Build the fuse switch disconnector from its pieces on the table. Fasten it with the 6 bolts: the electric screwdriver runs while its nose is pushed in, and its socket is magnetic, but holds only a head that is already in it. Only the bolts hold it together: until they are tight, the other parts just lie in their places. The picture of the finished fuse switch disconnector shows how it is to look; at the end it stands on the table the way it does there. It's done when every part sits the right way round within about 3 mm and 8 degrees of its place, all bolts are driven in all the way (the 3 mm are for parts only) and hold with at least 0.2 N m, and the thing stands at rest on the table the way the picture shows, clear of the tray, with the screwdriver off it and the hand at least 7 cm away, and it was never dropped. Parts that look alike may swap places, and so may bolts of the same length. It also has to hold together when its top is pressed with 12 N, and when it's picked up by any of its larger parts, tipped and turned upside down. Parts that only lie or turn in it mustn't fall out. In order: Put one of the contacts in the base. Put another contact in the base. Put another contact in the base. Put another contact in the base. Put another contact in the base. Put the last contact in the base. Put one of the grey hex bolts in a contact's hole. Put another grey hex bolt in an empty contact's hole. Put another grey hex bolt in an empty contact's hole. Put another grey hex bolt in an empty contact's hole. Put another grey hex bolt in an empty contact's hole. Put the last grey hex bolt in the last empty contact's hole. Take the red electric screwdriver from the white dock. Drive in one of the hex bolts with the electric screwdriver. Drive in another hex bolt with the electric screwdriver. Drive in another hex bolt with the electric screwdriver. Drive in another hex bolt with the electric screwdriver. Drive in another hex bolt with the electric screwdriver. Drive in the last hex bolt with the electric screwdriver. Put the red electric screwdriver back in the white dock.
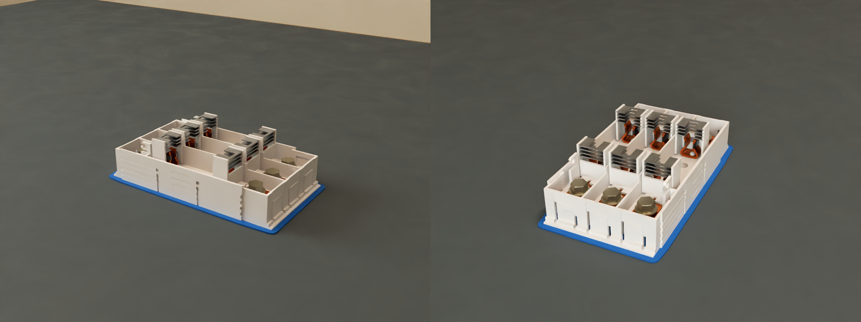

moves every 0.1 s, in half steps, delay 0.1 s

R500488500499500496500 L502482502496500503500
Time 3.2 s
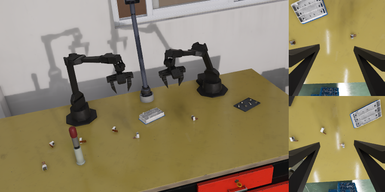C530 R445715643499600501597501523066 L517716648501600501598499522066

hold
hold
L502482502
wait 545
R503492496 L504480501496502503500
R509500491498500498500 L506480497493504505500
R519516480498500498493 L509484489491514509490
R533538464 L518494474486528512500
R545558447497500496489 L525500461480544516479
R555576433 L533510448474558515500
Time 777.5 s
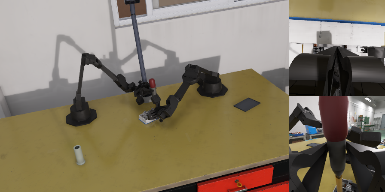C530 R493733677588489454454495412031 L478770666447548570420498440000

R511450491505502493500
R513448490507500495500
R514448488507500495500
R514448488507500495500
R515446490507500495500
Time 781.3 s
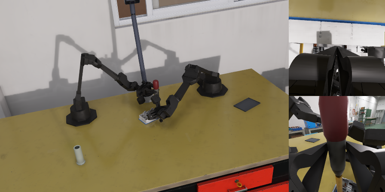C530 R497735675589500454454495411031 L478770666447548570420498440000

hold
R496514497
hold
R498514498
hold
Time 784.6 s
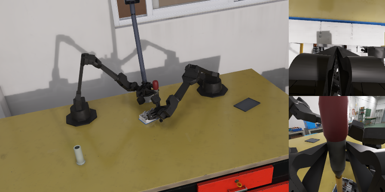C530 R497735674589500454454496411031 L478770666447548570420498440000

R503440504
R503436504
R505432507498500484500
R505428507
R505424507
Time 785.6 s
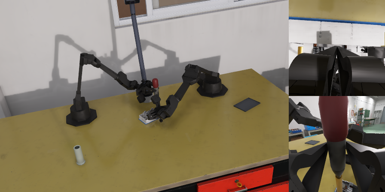C530 R497731675588498453453497412031 L478770666447548570420498440000

R502434502
hold
hold
hold
hold
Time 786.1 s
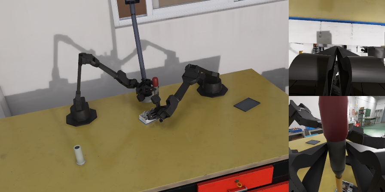C530 R497730675589500453453497412031 L478770666447548570420498440000

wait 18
R500446500
R498448502502500488500
R493450505504498488500
R485448508508496489500
R478446511509494489500
R474448513511494489500
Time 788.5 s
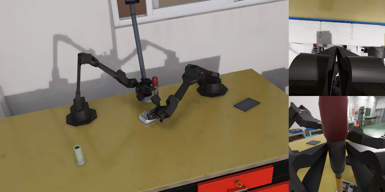C530 R496728675589500454454499411031 L478770666447548570420498440000

R476450513510494487500
R483454510
R489458507504496488500
hold
hold
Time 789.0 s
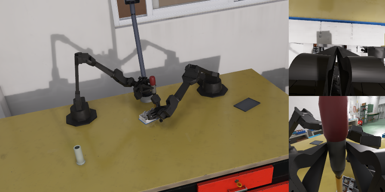C530 R493727677590502456456504410031 L478770666447548570420498440000

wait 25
R500470502499500492500
R500482502499500494500
R500490498499500496500
R501496496
R503504496
R501504496
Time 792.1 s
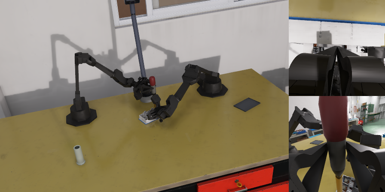C530 R493728677590502457457504410031 L478770666447548570420498440000

R501502496
R500498498
R502494500499500496500
R501492504
R501492504
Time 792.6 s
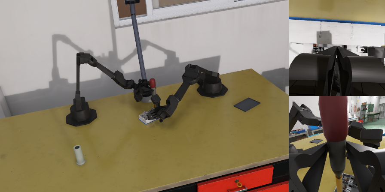C530 R493732676590502456456504410031 L478770666447548570420498440000

R501490506499498496500
R501490510
R502490514
R502492516500496498500
R501492520500494498500
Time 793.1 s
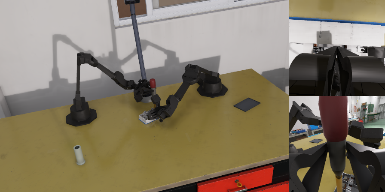C530 R493732677590502457457504410031 L478770666447548570420498440000

R501492520
R501492520
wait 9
R502490516501496496500
R502490516500496498500
R502494518
R502500518502496500500
R500504518
R500508518502494502500
R500512518
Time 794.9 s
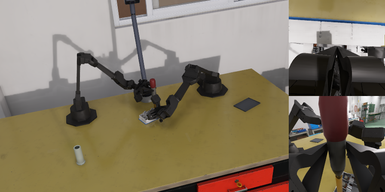C530 R493733678590502457457503410031 L478770666447548570420498440000

R500514518503494504500
R498516516
hold
R498514516
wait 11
R500514518501496504500
hold
hold
hold
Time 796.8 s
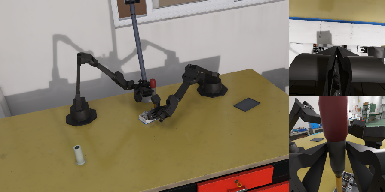C530 R493733678591503458458502409031 L478770666447548570420498440000

hold
R498514518
R497514520503496504500
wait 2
R497502520504496503500
R495490520504496499500
R495486520
R495486520504496499500
R495490520
hold
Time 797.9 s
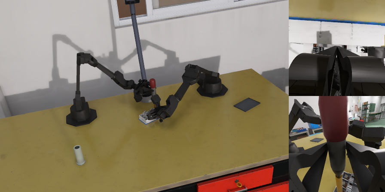C530 R493733678591503458458503409031 L478770666447548570420498440000

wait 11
R497492522
R497494522502494500500
R497500522502494502500
R499512522501494504500
R499516520
R499516520501496504500
R499516520503496504500
R498516518
hold
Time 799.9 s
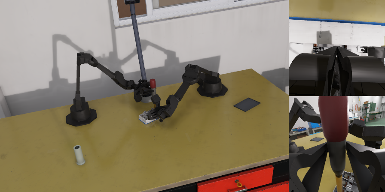C530 R493733678591504458458503409031 L478770666447548570420498440000

hold
R497516520
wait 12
R497512520
R498500518504496501500
R498488516502496498500
R500478512503496496500
R501470510503498494500
R501468504505500493500
R502464502503500490500
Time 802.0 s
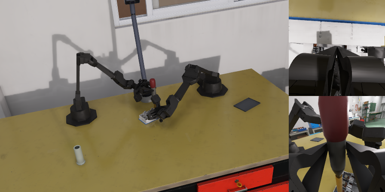C530 R493733678591504458458503409031 L478770666447548570420498440000

R502460500504502488500
R504460501502502488500
R505470505497502492500
R508480513493500495500
R512482518488500496500
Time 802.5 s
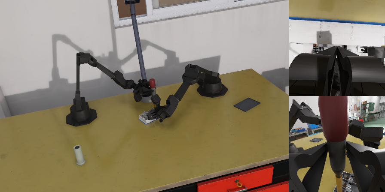C530 R493732677590503457457503410031 L478770666447548570420498440000

R514482518489500494500
R512478516491500495500
hold
R509474509
hold
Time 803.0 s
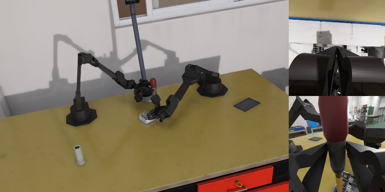C530 R494733679590502456457497410031 L478770666447548570420498440000

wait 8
R505476505
R503480504499500494500
R501484504499500496500
R501488504499498496500
R501492506498498498500
R501496506
R499502506500498500500
R499506506
R499510506502498502500
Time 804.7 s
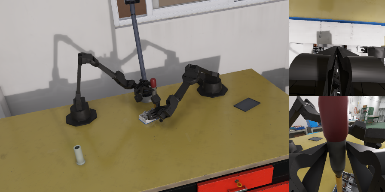C530 R494733680590502457457496410031 L478770666447548570420498440000

R499512504
R497514504
R497516504
R497516504504498503500
R498514502
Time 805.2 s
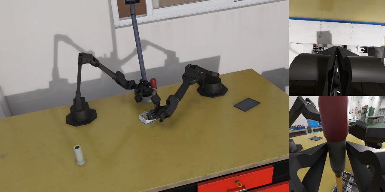C530 R494734680590502457457495410031 L478770666447548570420498440000

R498512502504500503500
hold
R496514501
R498514502
hold
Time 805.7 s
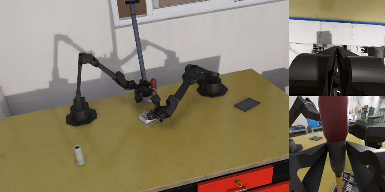C530 R494734680590502457457495410031 L478770666447548570420498440000

R497516504
hold
hold
R497514504
R497514504
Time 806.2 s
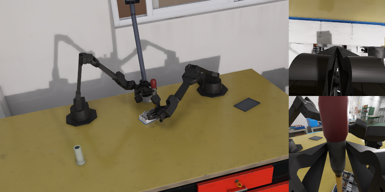C530 R494735680590502457457496410031 L478770666447548570420498440000

hold
R497514504
R497514504
hold
R497514504
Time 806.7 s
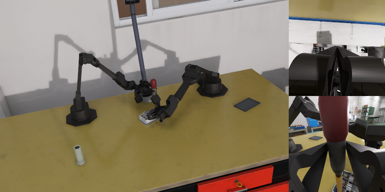C530 R494735680590502457457496410031 L478770666447548570420498440000

R497514504
R497516504
hold
hold
hold
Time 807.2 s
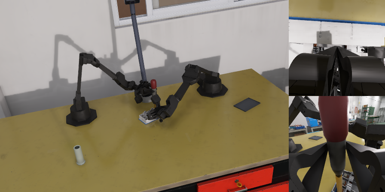C530 R494736680590502457457496410031 L478770666447548570420498440000

hold
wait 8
R497510504
R497498504502498500500
R497486506502498498500
R499474506503498494500
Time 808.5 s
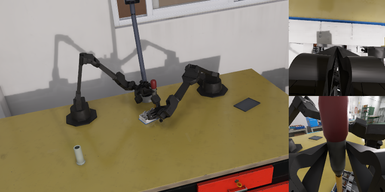C530 R494736680590502457457496410031 L478770666447548570420498440000

R501466504503500492500
R501462504503500490500
R504456503502500488500
R503452504502500486500
R504446503
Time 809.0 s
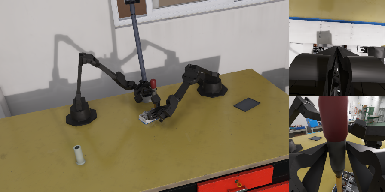C530 R494735680590502457457496410031 L478770666447548570420498440000

R504440503502500484500
R504436503500500482500
R504432503
R504428503
R504426503
R504422503
R504418503
R504418501502500484500
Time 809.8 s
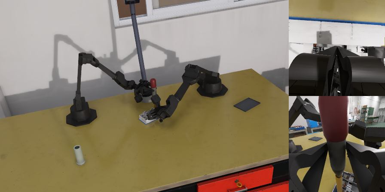C530 R494734680590501457457496410031 L478770666447548570420498440000

R504428501502500488500
R502436500
R502440500501500490500
hold
hold
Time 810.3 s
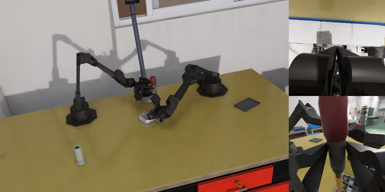C530 R494730680590501457457496410031 L478770666447548570420498440000

hold
hold
hold
hold
hold
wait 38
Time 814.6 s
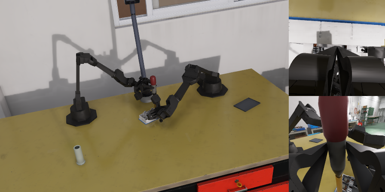C530 R494729680590501457457496410031 L478770666447548570420498440000

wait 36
R502450500 L506520499501500494500
R502446500 L504516499501500496500
R499432496502502488500 L504514499
R493416491
R477400477500508486500
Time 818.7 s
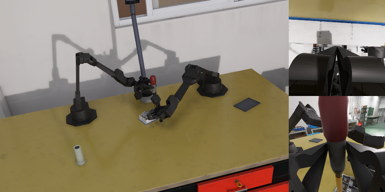C530 R494728680590502456456496410031 L478770666447547570420498440000

R455394460500512488500
R431394441500518488500
R411400426499522490500
R397408422499524490500
R389414421499526490500
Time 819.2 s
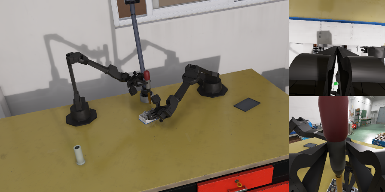C530 R483715671585500448448495415031 L478770666447547570420498440000

R383422424501526490500
R379430426501526492500
R377438425501526492500
R377448425501526494500
R384456416501530494500 L502508498
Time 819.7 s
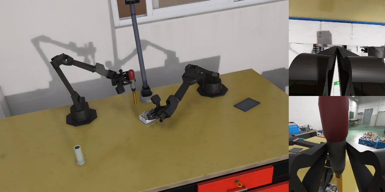C530 R461705656575499434434496425031 L478770666447547570420498440000

R393460405501534494500 L501498496498498498500
R403458396501540492500 L501490496496500499500
R410454389499542490500 L499486494
R409452391497544492500 L497480494496500501500
R405454393497544492500 L497476494
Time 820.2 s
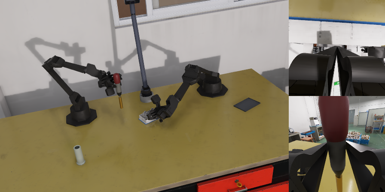C530 R442700637557500418418497443031 L478770666447548570420498440000

R398452400497544494500 L495472493496500503500
R393450407497544492500 L495468491495500505500
R388448415495544491500 L495464491
R386450418495544491500 L493458493495500507500
R394458416495542493500 L493448491
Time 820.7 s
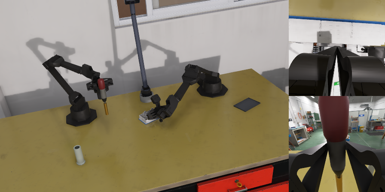C530 R421697617529500404404497471031 L478769666447548570420499440000

R410470405494542497500 L496436487495498507500
R427480394494538499500 L504424482493496505500
R443490382492534499500 L517414476492494501514
R448494376492530499500 L541410461486488496507
R446500374492528499500 L568416446483482490508
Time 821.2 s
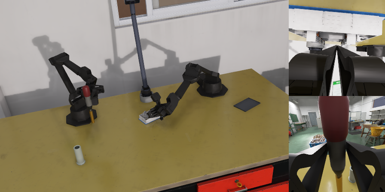C530 R404697597501500400400497499031 L480765665447549569421500439005

R441506377494526501500 L590422431478476483500
R433510382494524499500 L607426423476472481504
R431512394496520499500 L617428427475472477500
R433510409496518499500 L623430437475472477503
R448502433496512501500 L626432448477472477500
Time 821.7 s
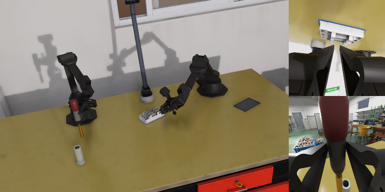C530 R391704574483501401402497517031 L499756652446564555432505427013

R467490457494508501500 L629432454477472477504
R485480476 L632436461477470475500
L635440467477470475503
L638442476477470473500
L639444484479470473503
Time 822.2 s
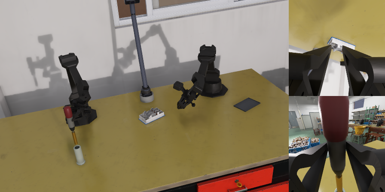C530 R385707567478501402403496522031 L526749644451579536449507414020

L640444492479470473500
L639446498479470473504
L640450506479468473500
L640452512480468471503
L639454520482468471500
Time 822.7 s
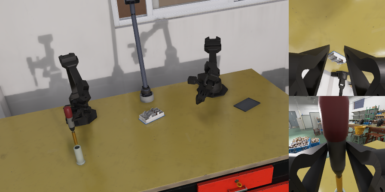C530 R385707567478501402402496522031 L554742643462591518470507405030

L639456528482468469503
L636458536482468469500
L633460544482468469503
L630464551484468470500
L628468557484466470503
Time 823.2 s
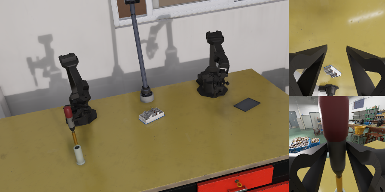C530 R385707567478501402402496522031 L581737649480598504493502400036

L619470560486468470500
L605472558486472472500
L579476547489480478500
L550482533492486485500
L528486518493492491500
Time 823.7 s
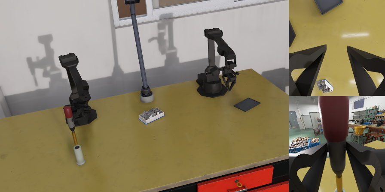C530 R385707567478501402402496522031 L602733660498600495512496401039

hold
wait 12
R498478498494500499500
R498484500
R498492500496500499500
R498504500
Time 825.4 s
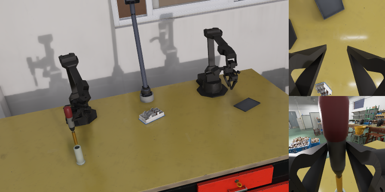C530 R386707567478501402402496522031 L605733661501600495514495401039

R496514501
R496520501
R496526501
R496532499
R498538500
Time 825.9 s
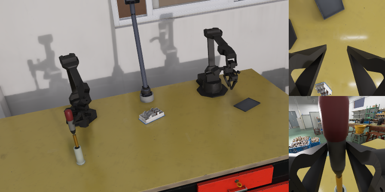C530 R385712567478502402402497522031 L605733661501600495514495401039

R498542500
R498546500
R498550498
R498548498496500501500
R498546498
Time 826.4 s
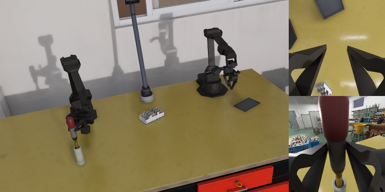C530 R385724567478502402402497522031 L605733661501600495514495401039

R498538500
R498528500
R500516498
R500508498
R500502498
